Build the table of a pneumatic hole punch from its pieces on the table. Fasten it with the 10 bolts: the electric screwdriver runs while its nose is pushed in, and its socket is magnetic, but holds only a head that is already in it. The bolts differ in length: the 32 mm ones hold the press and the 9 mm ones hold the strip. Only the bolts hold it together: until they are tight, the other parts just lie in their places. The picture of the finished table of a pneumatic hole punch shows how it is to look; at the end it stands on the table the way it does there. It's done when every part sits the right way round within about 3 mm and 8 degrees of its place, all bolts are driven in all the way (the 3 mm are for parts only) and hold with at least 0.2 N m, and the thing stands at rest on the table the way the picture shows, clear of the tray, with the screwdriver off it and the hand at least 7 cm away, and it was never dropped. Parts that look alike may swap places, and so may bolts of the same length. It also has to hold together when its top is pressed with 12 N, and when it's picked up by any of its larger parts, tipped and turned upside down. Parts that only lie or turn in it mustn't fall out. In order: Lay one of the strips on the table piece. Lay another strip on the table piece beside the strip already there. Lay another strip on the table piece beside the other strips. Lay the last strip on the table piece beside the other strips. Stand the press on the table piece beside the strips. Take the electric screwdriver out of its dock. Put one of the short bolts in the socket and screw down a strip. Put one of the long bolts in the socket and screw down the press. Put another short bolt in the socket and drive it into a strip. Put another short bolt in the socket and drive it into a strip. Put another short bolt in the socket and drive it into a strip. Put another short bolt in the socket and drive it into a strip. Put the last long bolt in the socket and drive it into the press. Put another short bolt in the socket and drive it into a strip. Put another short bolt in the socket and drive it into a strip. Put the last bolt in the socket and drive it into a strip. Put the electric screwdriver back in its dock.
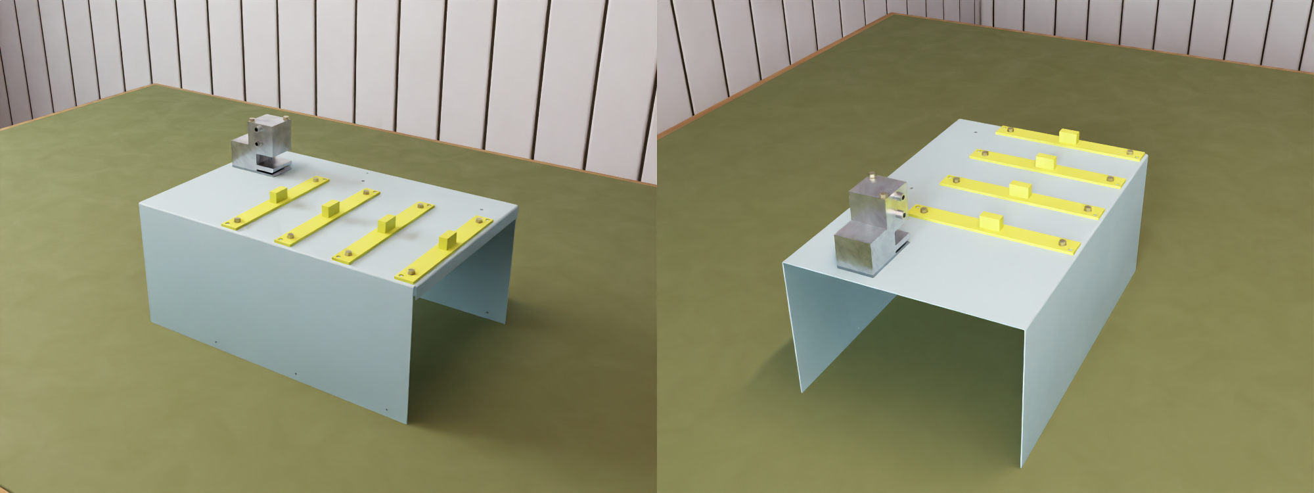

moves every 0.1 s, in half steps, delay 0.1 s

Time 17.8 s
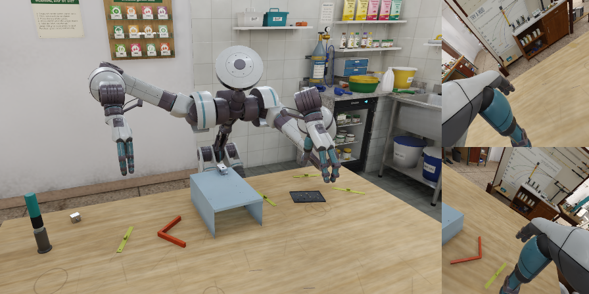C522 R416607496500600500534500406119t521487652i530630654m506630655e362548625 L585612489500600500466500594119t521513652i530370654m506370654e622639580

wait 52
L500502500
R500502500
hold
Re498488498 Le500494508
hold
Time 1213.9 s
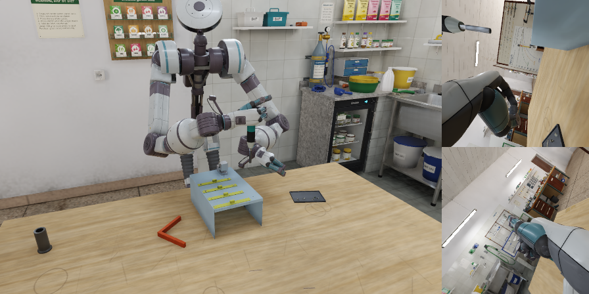C522 R546574556560496580580497440000t584617598i532551585m506550584e419632601 L573649552581551469503548587000t525451633i528435635m509445581e586635692

R551494513e515486485 L477484489508532468500
R551492511498502500500e505480476 L477482489508534466500
R551492511e509478477 L477482489508534466500
R553494513e511478477 L479482489508532468500
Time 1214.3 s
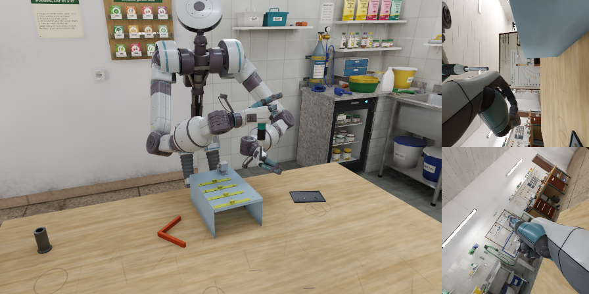C522 R556573559560495580580497440000t584617598i532551585m506550584e424629598 L568645549582533453533540586000t525451633i528435635m509445581e594629693

R553492513e512474473 L481480489508532470500
R551494511e514476475 L483482491508532470500
R546500509e509478479 L484486491506528472500
R540506508e503478478 L488486491505524476500
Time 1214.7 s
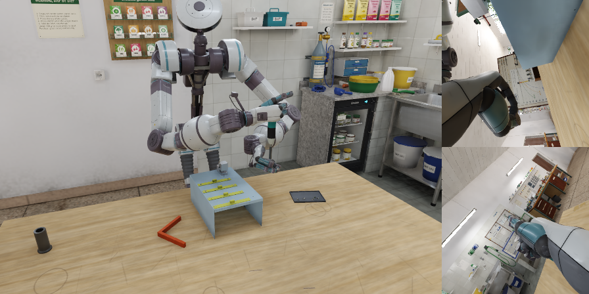C522 R567572561560495580580497440000t584617598i532551585m506550584e428625594 L563641547576519438558525578000t525451633i528435635m509445581e603622694

R528512506 L492488494505518484500
R518516503 L494492496503512490500
R510516503 L496496498502508494500
R504512502
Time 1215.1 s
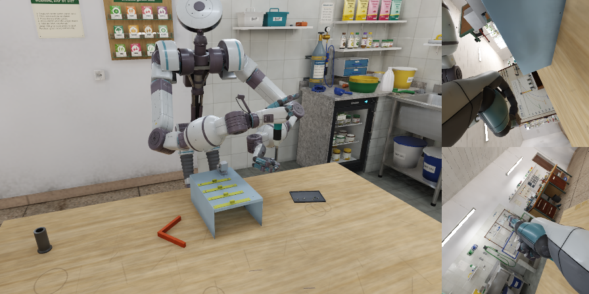C522 R573574562560495580579497439000t584617598i532551585m506550584e430623592 L561639545570512430568516571000t525451633i528435635m509445581e608617694

R502506500
R500504500
hold
hold
hold
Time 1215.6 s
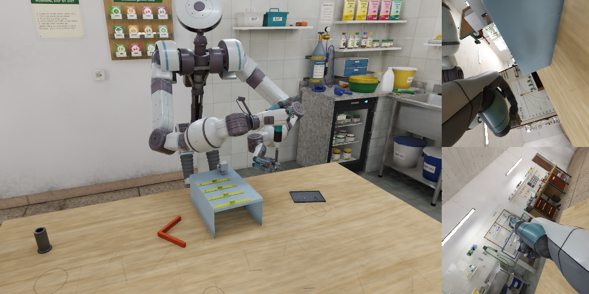C522 R573576562561495579579497439000t584617598i532551585m506550584e430624593 L561639545569512429569515570000t525451633i528435635m509445581e608616694

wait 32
R500500500e496496496
R500504500
R500514500
R500522502
R500524502
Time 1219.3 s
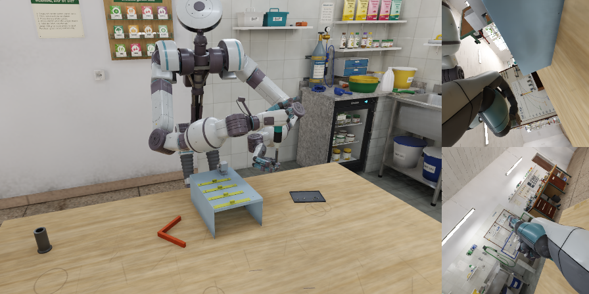C522 R573577562561495579579497439000t584617598i532551585m506550584e430624593 L561639545569512429569515570000t525451633i528435635m509445581e608616694

R498522500
R498518500 L500498500
R498516500
R500512502
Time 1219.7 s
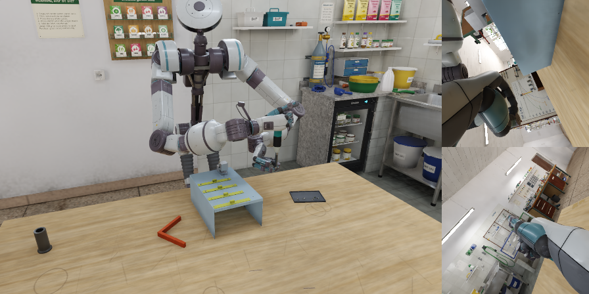C522 R573582562561495579579497439000t584617598i532551585m506550584e430626595 L561639545569512429569515570000t525451633i528435635m509445581e608616694

R502512502
R502514504
R502514504
hold
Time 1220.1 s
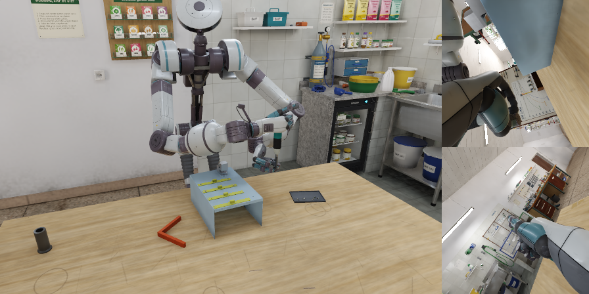C522 R573584562561496579579497439000t584617598i532551585m506550584e430627596 L561639545569512429569515571000t525451633i528435635m509445581e608616694

R500508502
hold
Lt498497498i500502499
R500502500
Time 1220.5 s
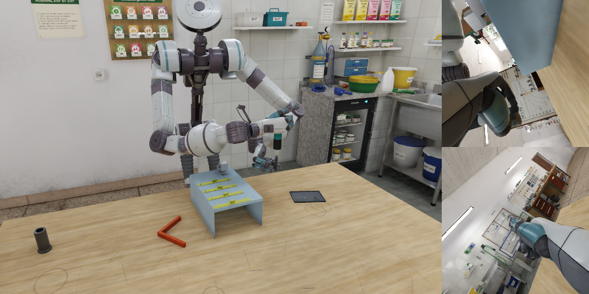C522 R573585563561497579579497439000t584617598i532551585m507550584e430627596 L561639545569512429569515570000t526451633i529436634m509445581e608616694

R500498498
R498494496
R498492496e498498498
R496492498
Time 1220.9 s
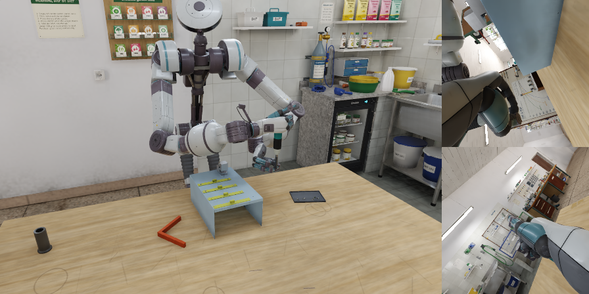C522 R573585562561497579579497439000t584617598i532551585m507550584e430626596 L561639545569512429569515570000t526450633i528436634m509445581e608616694

R496494500
R498494500
R500496500 Lt499497499
hold
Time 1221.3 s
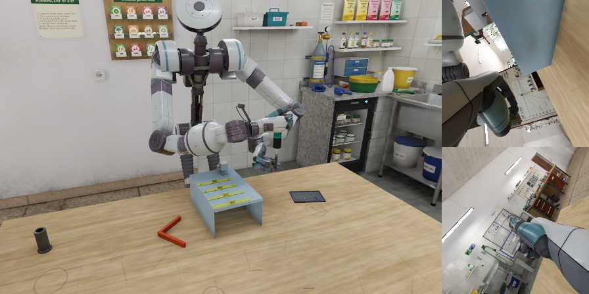C522 R573584562561496579579497439000t584617598i532551584m507550584e429626595 L561639545569512429569515570000t525450633i528436634m509445581e608616694

hold
Li500502499
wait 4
Li500501500m500500501
L500502500t499498499m500500502
L500506500t499499499m500500503
L500510500
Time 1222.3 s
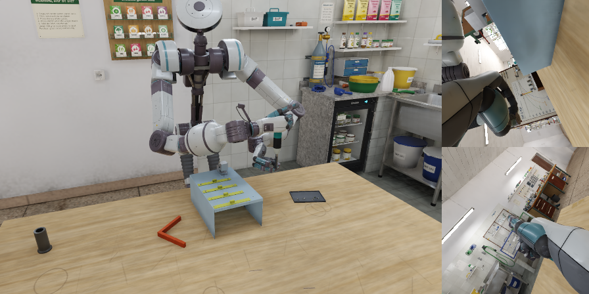C522 R573583562561495579579497439000t584617598i532551584m506550584e430626595 L561639545569512429569515570000t525450633i528436635m509445582e608616694

L500514500m500501502
L500514500m500501502e498502498
L500512500m500500502
L500506500m499500502
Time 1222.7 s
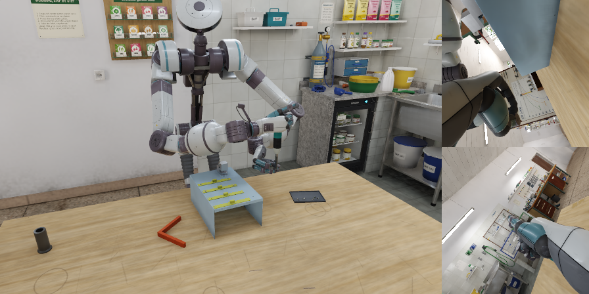C522 R573583562561495579579497439000t584617598i532551584m506550584e430626595 L561642545569512429569515571000t524450633i528436635m509446585e608616693

hold
L500500502m500500501
Lm500500501
hold
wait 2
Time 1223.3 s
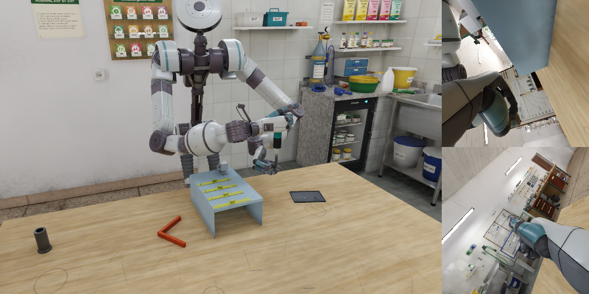C522 R573583562561495579579497439000t584617598i532551584m506550584e430626595 L561642545569512429569515570000t524450633i528436635m509446587e608616694

hold
hold
hold
Lm500500501
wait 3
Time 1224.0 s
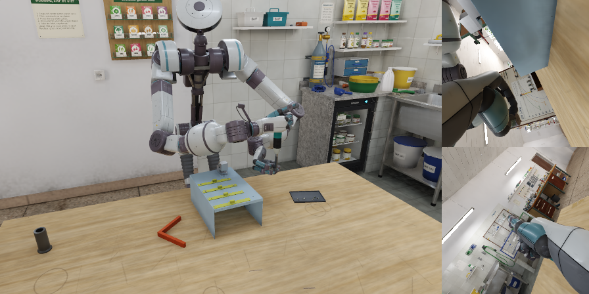C522 R573583562561495579579497439000t584617598i532551584m506550584e430626595 L561642545569512429569515570000t524450633i528436635m509446588e608616694

hold
hold
hold
hold
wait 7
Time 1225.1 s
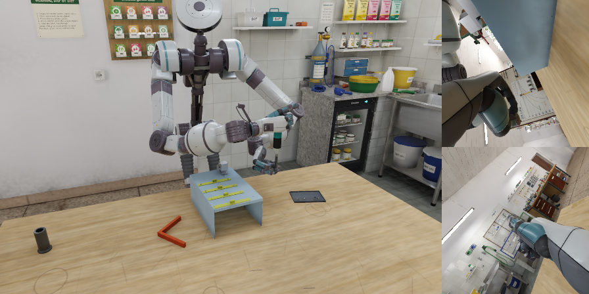C522 R573583562561495579579497439000t584617598i532551584m506550584e430626595 L561642545569512429569515570000t524450633i528436635m509446588e608616694

hold
hold
hold
hold
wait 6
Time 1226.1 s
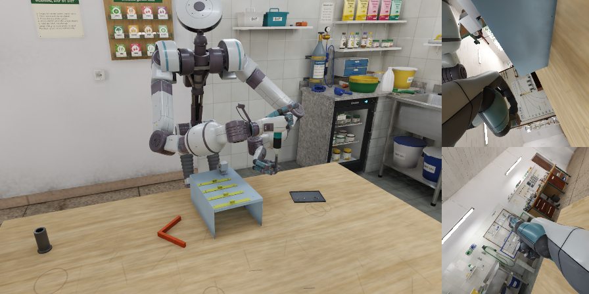C522 R573583562561495579579497439000t584617598i532551584m506550584e430626595 L561642545569512429569515570000t524450633i528436635m509446588e608616694

R500498500 Lt500501500i500498500m500500501
Lt500503500i499494500m500500503
Lt500505500i499492500
Li499494501m500500503
Lm500500503
R500496500
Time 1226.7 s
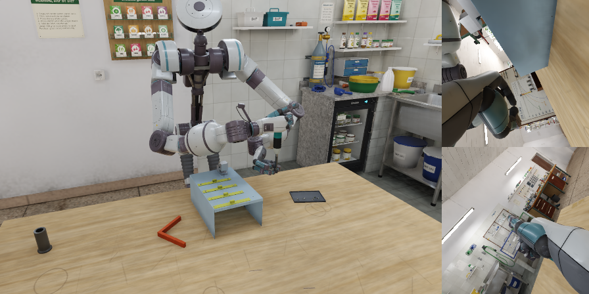C522 R573583562561495579579497439000t584617598i532551584m506550584e430626595 L561642545569512429569515570000t524455633i527428635m509446591e608616694

R502490500
R502482500
R500470500
R498460500
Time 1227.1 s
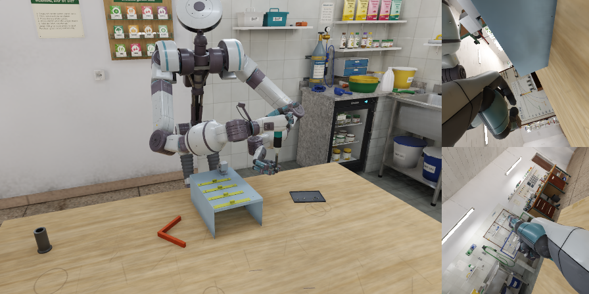C522 R573581562561495579579497439000t584617598i532551584m506550584e430625594 L561642545569512429569515570000t524455633i527428636m509446593e608616694

R494452498 L498500500
R490456495e489478477 L500500500
R483466489 L504502500502498504500
R475480481 L510506503503496510500i500501500
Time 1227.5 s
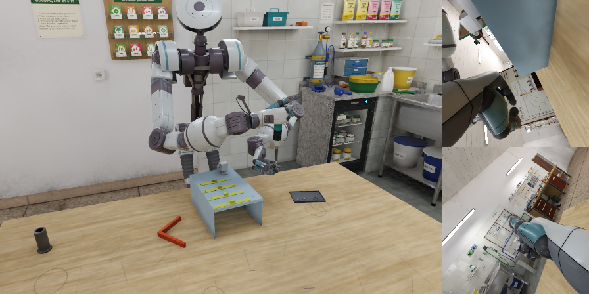C522 R572573561561495579579497439000t584617598i532551584m506550584e429623591 L561642545569512429569515570000t524455633i527428636m509446593e608617694

R467494474 L518512505507492518500
R464506470 L528516508510490527500t500499500
R462514468 L538520508516486537500t500499500
R458514463 L546526509519482545500
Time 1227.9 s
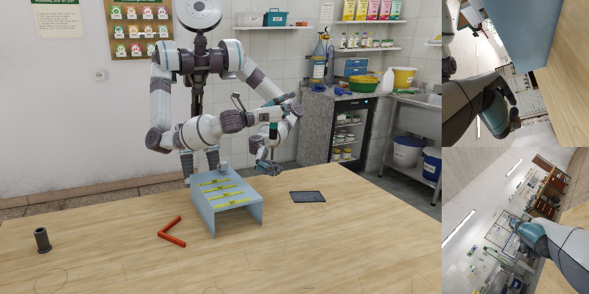C522 R566572557561495579579497439000t584617598i532551584m506550584e426621590 L565645546571523433564520574000t524455633i527428636m509446593e608616695

R458516465 L554530509521480549500e520476505
R456518465 L557530511521480551500
R456520465498498502500 L563528512521480551500
R456520467e472496494 L562532510523480553500
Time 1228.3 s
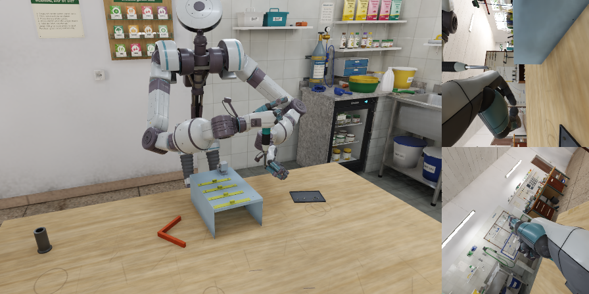C522 R558575549561495579579497439000t584617598i532551584m506550584e422622590 L575652549565554447546527585000t524455633i527428636m509446593e612612696

R456518467 L564532510523480551500
R456516467498500502500 L562532510521480551500
R456516467 L562534510521480553500e528458502
R456514467 L562534510521480553500
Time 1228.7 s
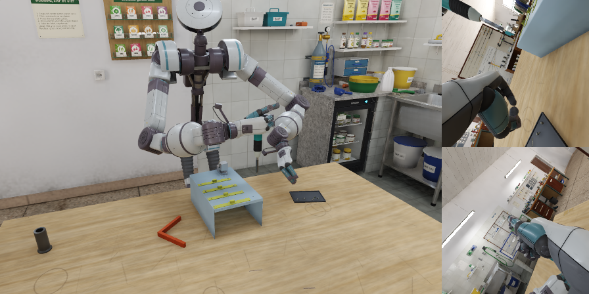C522 R549580543561496579579497439000t584617598i532551584m506550584e417622590 L587660551547581466523526594000t524455633i527428636m509446593e617606698

R458516467 L561536512521482551500
R458520469 L557542513521482549500
R460520470 L550542509519484545500
R462520472 L538540504516486537500
